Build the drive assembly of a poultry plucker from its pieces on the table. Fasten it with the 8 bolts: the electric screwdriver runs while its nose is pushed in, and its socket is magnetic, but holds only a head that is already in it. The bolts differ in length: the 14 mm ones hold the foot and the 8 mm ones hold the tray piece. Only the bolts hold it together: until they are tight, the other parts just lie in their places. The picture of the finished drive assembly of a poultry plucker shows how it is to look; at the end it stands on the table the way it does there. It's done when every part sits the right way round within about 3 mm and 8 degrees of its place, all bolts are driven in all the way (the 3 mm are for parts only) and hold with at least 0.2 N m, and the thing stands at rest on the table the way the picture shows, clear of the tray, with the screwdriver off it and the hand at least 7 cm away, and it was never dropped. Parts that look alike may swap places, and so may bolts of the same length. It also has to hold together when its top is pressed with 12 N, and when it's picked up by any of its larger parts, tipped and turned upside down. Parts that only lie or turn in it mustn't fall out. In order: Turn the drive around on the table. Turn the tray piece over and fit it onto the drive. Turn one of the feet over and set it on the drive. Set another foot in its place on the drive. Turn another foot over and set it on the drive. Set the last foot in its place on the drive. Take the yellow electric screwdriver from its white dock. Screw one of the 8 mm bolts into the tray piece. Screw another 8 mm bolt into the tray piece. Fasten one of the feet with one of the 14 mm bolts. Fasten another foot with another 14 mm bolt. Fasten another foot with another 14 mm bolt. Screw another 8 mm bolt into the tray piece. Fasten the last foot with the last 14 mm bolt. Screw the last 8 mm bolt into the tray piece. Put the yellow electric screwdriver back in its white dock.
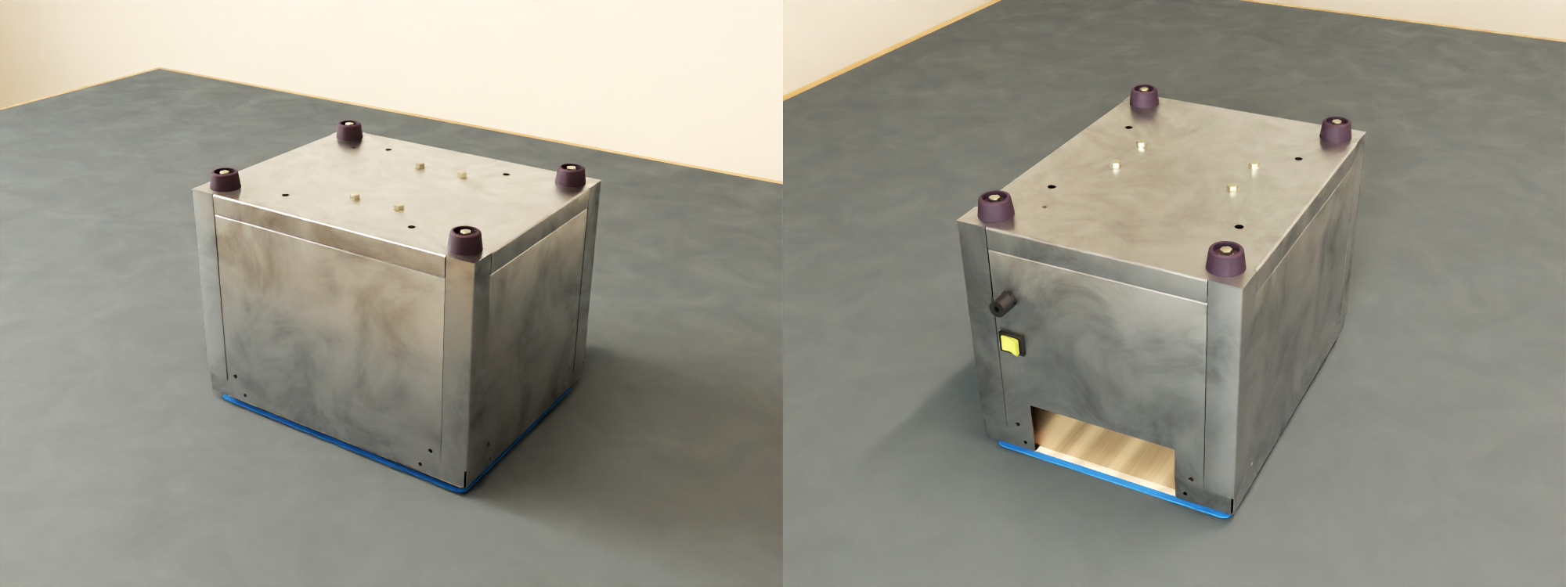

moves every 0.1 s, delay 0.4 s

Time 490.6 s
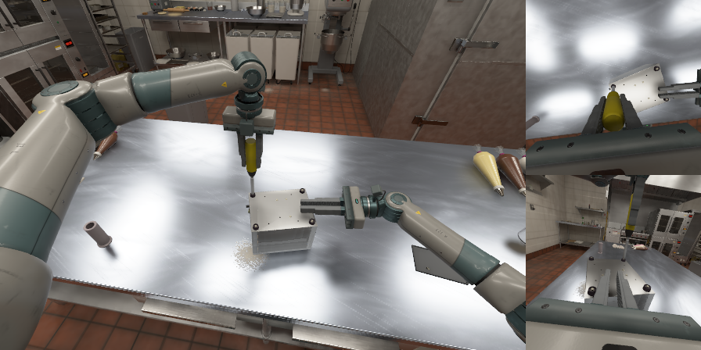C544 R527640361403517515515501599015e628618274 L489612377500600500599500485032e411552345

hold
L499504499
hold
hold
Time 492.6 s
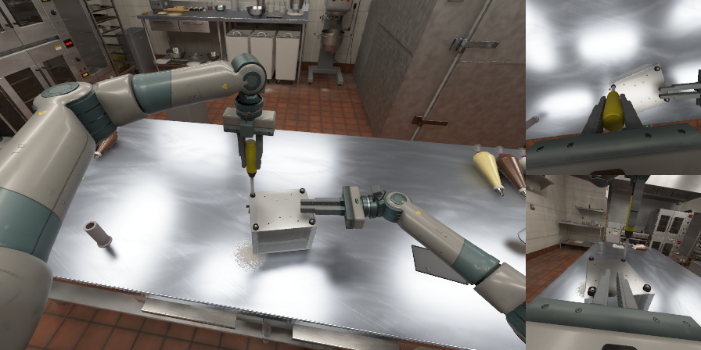C544 R527640361403517515515501599015e628618274 L489613377500600500599500485032e411553344

L499504499
hold
hold
hold
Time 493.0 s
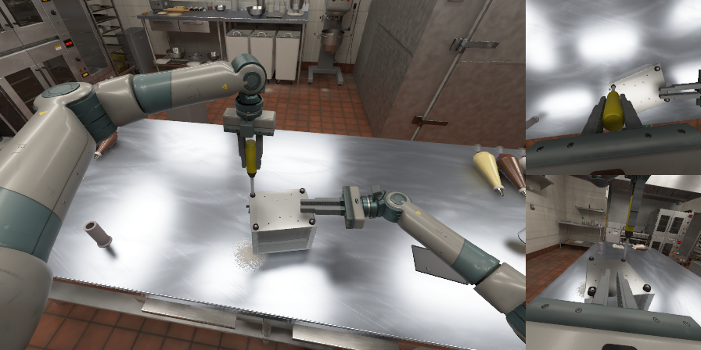C544 R527640361403517515515501599015e628618274 L489613377500600501599500485032e411553345

hold
L499504498
hold
hold
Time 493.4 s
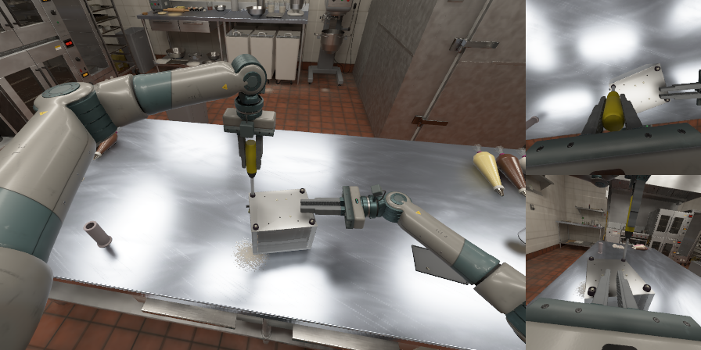C544 R527640361403517515515501599015e628618274 L489613377500600500599500485032e411553345

L500504499
hold
hold
hold
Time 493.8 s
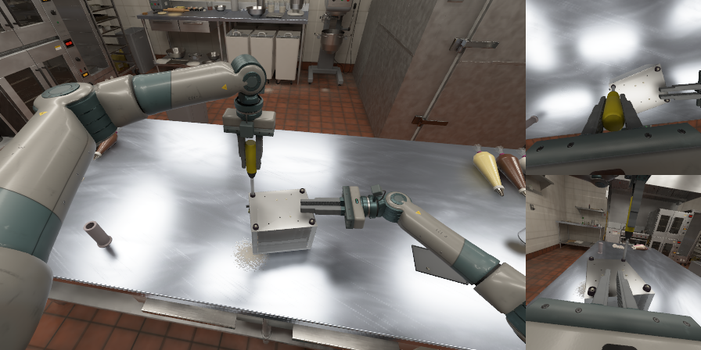C544 R527640361403517515515501599015e628618274 L489613377500600500599500486032e411553344

hold
L499504498
hold
hold
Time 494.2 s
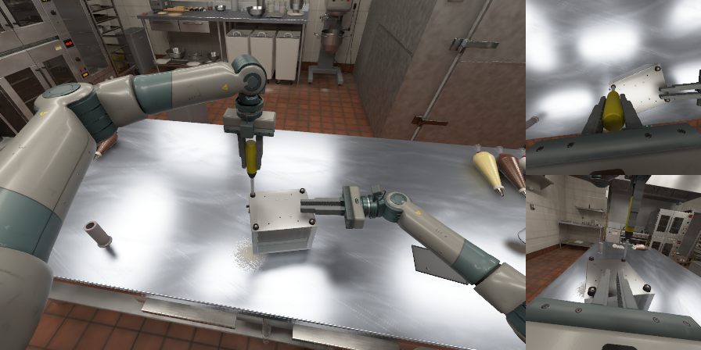C544 R527640361403517515515501599015e628618274 L489614377500600500599500485032e411553345

hold
hold
hold
hold
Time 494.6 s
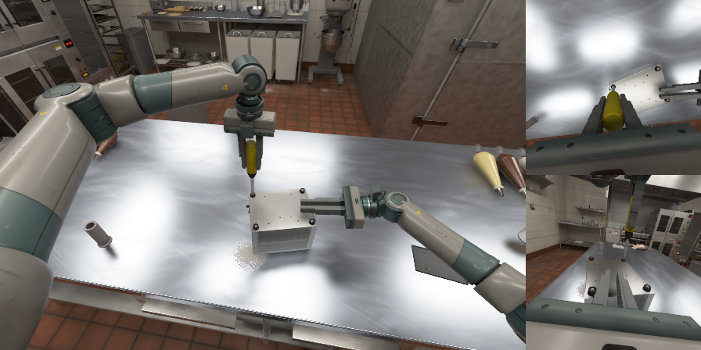C544 R527640361403517515515501599015e628618274 L489614377500600501599500485032e411553345

hold
hold
Le505534500
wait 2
L499504499
hold
L500503499
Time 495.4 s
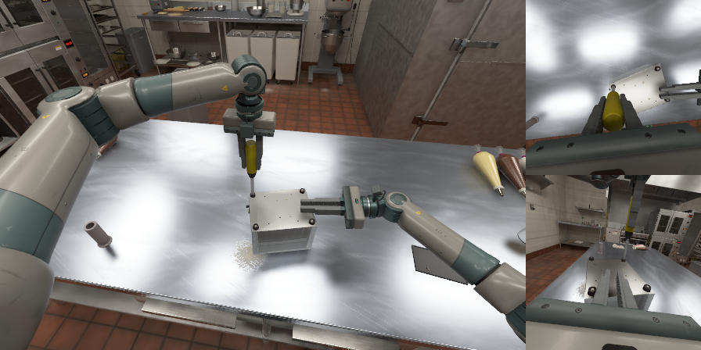C544 R527640361403517515515501599015e627618274 L489614377499600501599501485032e412559345

L500500499
L500498499
L499498499
hold
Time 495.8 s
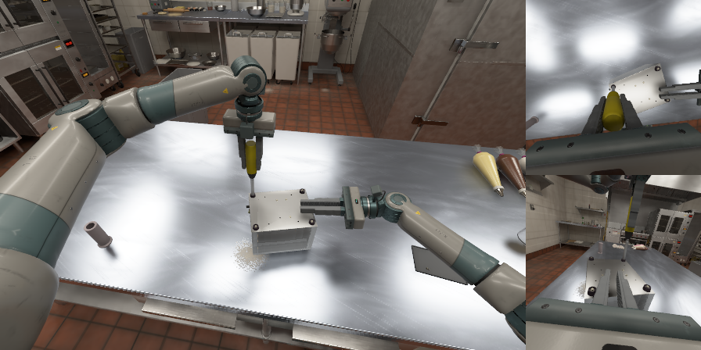C544 R527641361403517515515501599015e627618274 L489614377500600501599500485032e412561345

L499503498
L499505498
L500506498
L500506498
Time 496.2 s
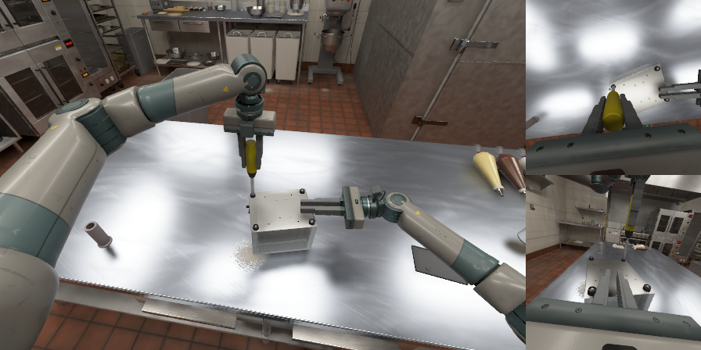C544 R527641361403517515515501599015e627618274 L489613377500600500599500485032e412560344

hold
hold
hold
hold
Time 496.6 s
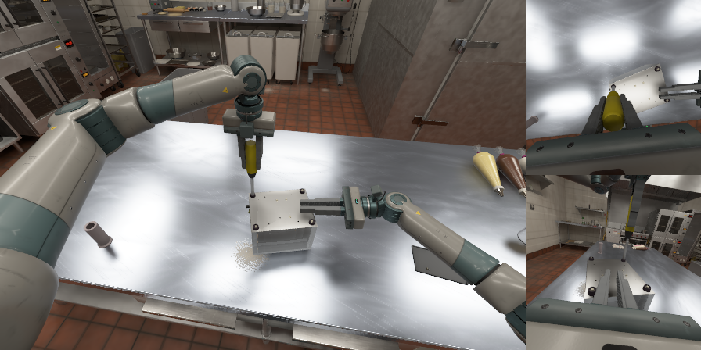C544 R527641361403517515515501599015e627618274 L489614377500600501599500486032e412561344

hold
hold
hold
hold
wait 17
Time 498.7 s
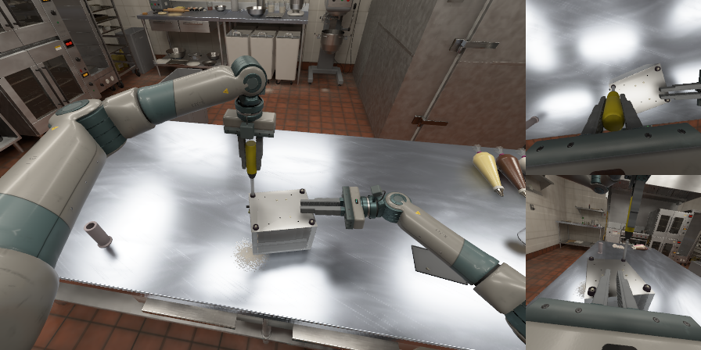C544 R527641361403517515515501599015e627618274 L489614377500600501599500485032e412561345

hold
hold
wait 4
L499503498
L499501498
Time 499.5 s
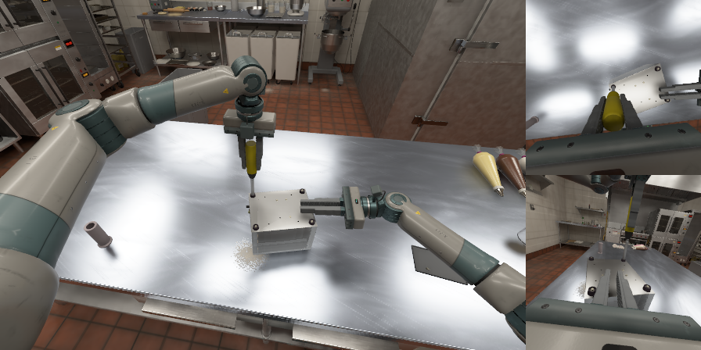C544 R527641361403517515515501599015e627618274 L489614377500600501599500485032e412561345

L499498498
L500494498
L502487498e502488501
L504480496e504478502
L512472492
L521469487
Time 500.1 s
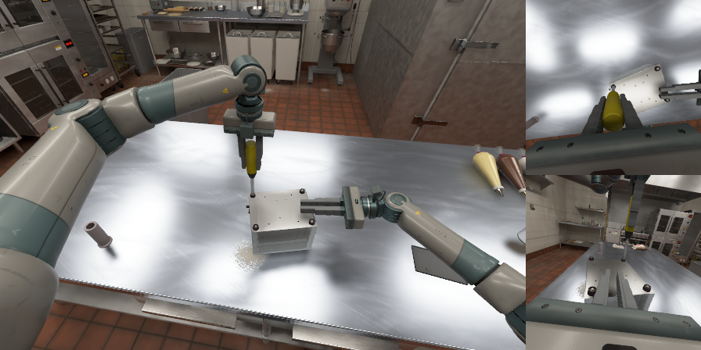C544 R527641361403517515515501599015e627618274 L489613377500600501599500485032e412561344

L534471482e529479506
L544473479e537470506
L551475476
L554475474e546473504
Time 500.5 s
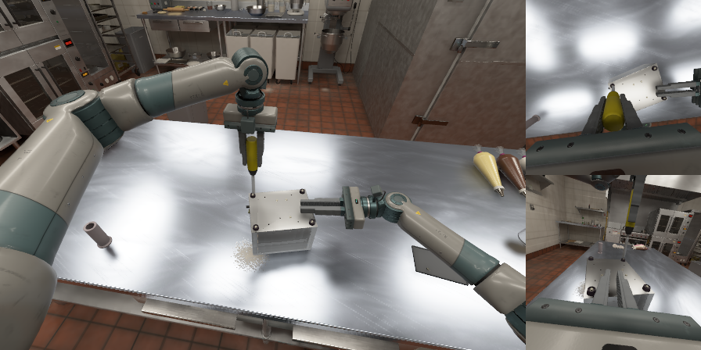C544 R527641360403517515515501599015e628618273 L491608375500600500599500485032e414554345

L551478474
L546480477
L534485483
L523489488
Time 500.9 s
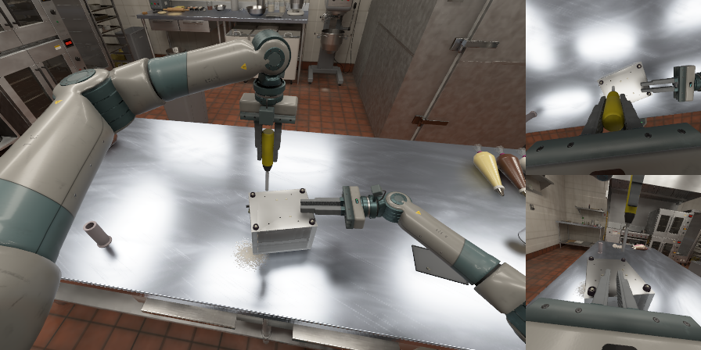C544 R527640361403517515515501599015e628618273 L505599369500600500599500485032e427544347

L512494493
L505496496
hold
hold
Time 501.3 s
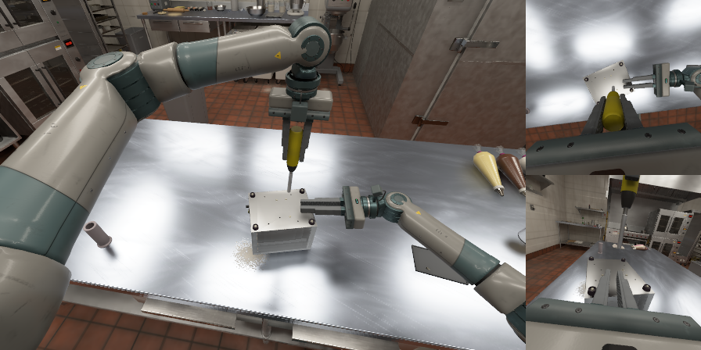C544 R527640361403517515515501599015e627618274 L519594363500600500599500485032e438540347

hold
hold
hold
hold
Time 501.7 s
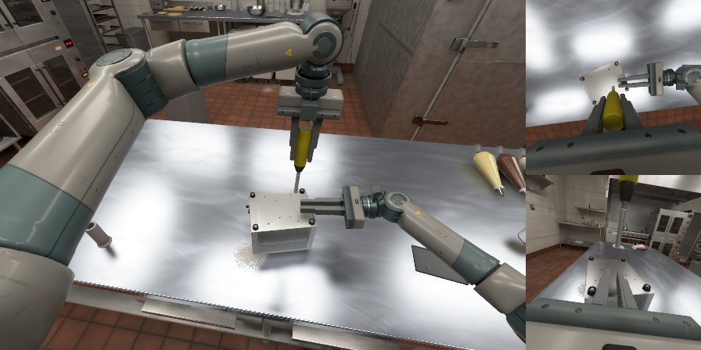C544 R527640361403517515515501599015e627618273 L522593362500600500599500485032e440540347

R501499499
R505498498
R514497496500500499500
R526497493499501496500
R539499489497502492503
R551502486494504486500
R560506483492505481495
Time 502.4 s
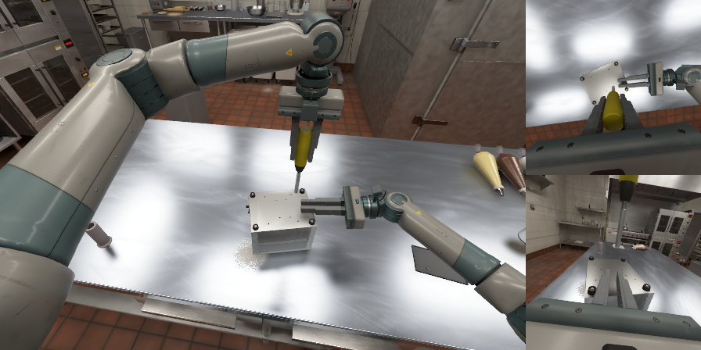C544 R528640360403517515515501599015e628617273 L522593362500600500599500485032e440540347

R566509481491507476500
R569512479490507473494
R570516478489508472500
R570519477488508471494
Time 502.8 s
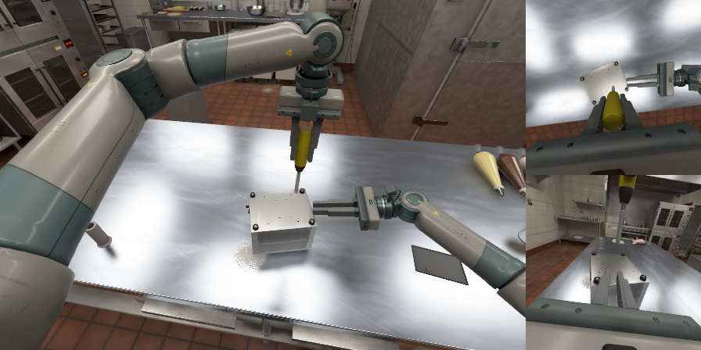C544 R541641357405527517518503598015e639608267 L522593362500600500599500485032e440540347

R569523476488508471500
R568524477489507472500
R567525478489507472500e513471491
R567525479489507472495
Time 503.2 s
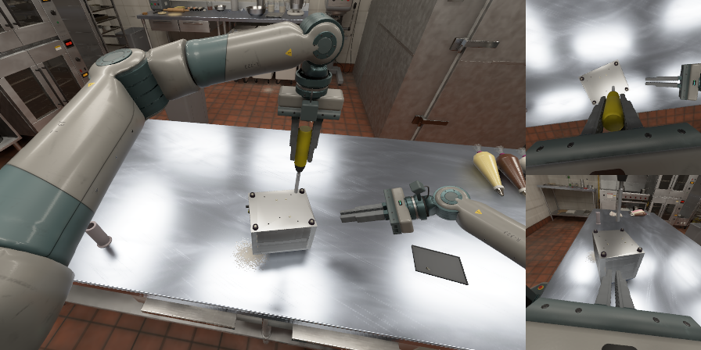C544 R564645351419555520528507596005e651592259 L522593362500600500599500485032e439540347

R567526479489508472500
R567528477489508473500
R566529476490507473500
R566531475490507474500
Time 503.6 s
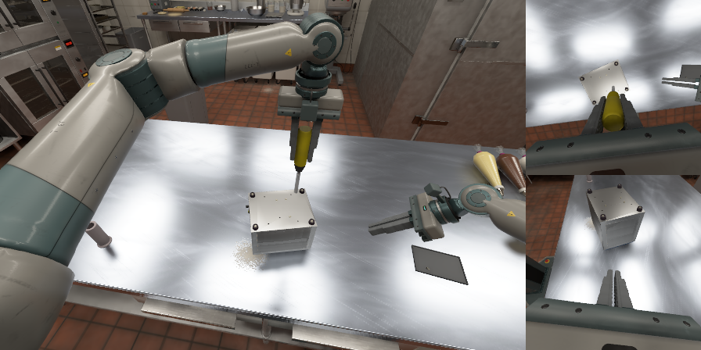C544 R586653344442580517539509592000e656582255 L522593362500600500599500485032e439540347

R563532475490507474500
R558532477491506476500
R548531481492505480500
R536528486494504485500
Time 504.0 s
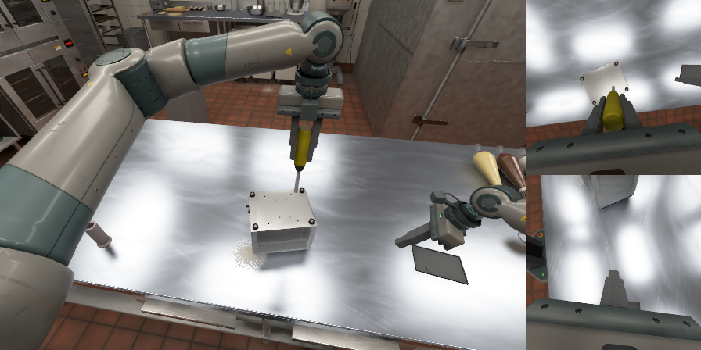C544 R608663337469595511549506587000e658578252 L522592362500600500599500485032e439540347

R522524491
R512518494498501495500e496505507
R505512497
R501507498500500498500
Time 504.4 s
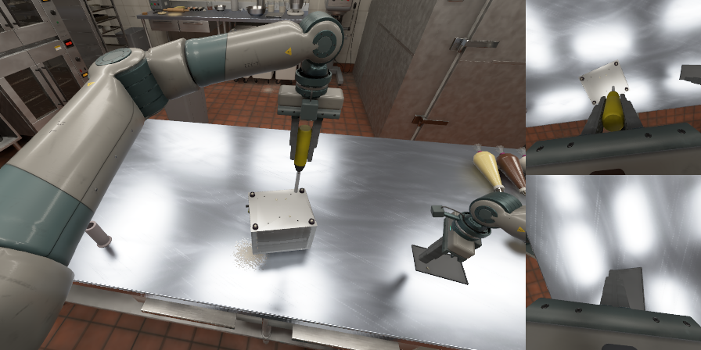C544 R626673331494600502555501583000e657579253 L522592362500600500599500485032e439540347

hold
hold
hold
hold
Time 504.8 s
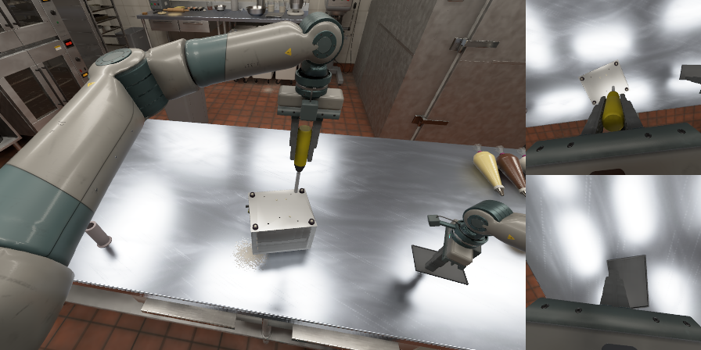C544 R631680329500600500557500582000e656581254 L522593362500600500599500485032e439540347

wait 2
R499499500
R499500500
R499502500
R499502499
R499502499
R499502499
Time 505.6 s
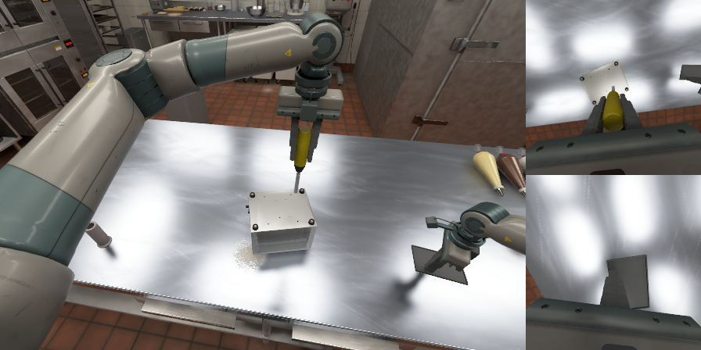C544 R631681329501600500557500582000e656581254 L522593362500600500599500485032e439540347

hold
R499501499
R499498499
hold
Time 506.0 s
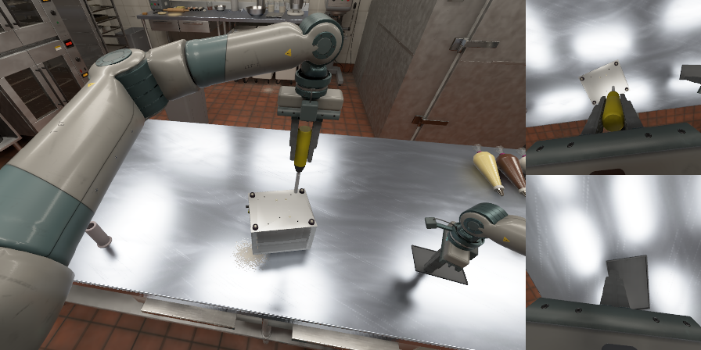C544 R631682329501600500557500582000e656582254 L522593362500600500599500485032e439540347

hold
hold
hold
hold
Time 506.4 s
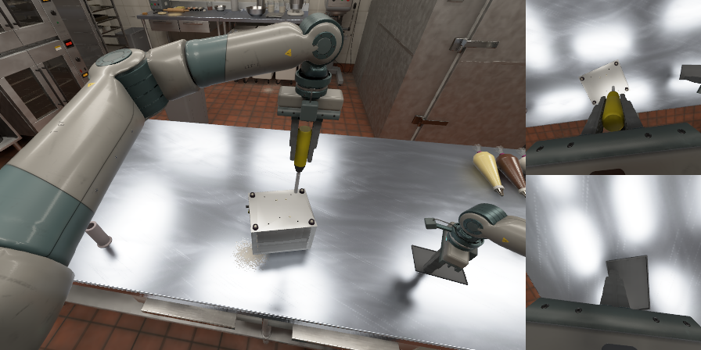C544 R631682329501600500557500582000e656582255 L522593362500600500599500485032e439540347

hold
R499499499
hold
hold
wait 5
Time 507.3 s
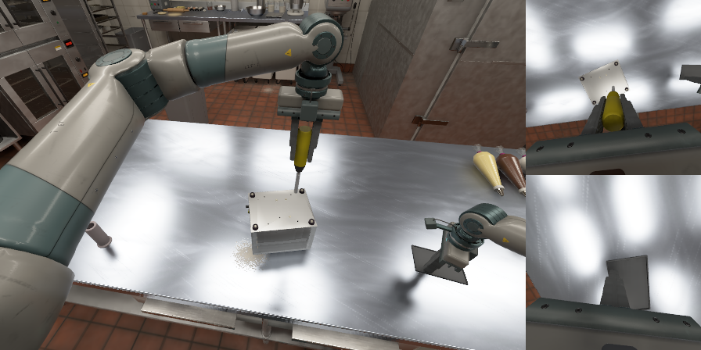C544 R631682329501600500557500582000e656582254 L522593362500600500599500485032e439540347

hold
R499500500
R500500501
R502500502
R503500503
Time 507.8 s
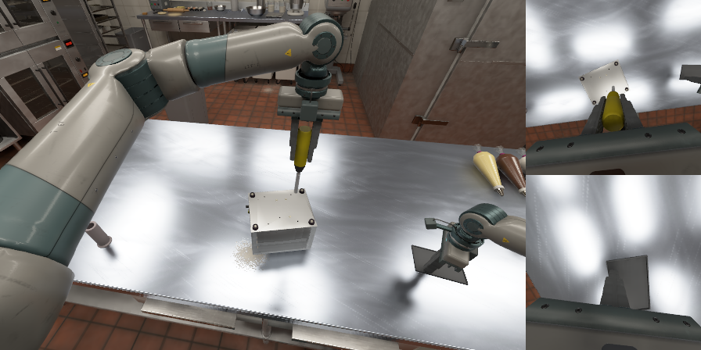C544 R631682329501600500557500582000e656582254 L522593362500600500599500485032e439540347

R504500504
R504500504
R504500504
R504500504
